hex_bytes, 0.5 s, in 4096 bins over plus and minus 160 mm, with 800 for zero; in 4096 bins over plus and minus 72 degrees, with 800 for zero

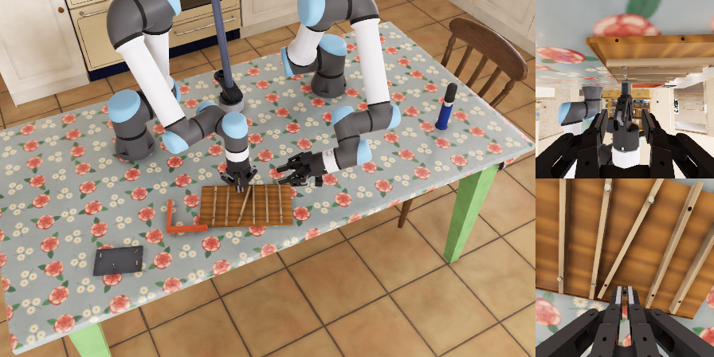R -114 1347 1217, 0 100 -1, -96 0 -26, 6. L 34 1298 1221, -93 37 0, 0 -1 -100, 48. Camera 2151, -1 73 68, 100 1 0

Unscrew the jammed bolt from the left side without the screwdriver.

8027FD7F2800800800C1B80080080080080080070B
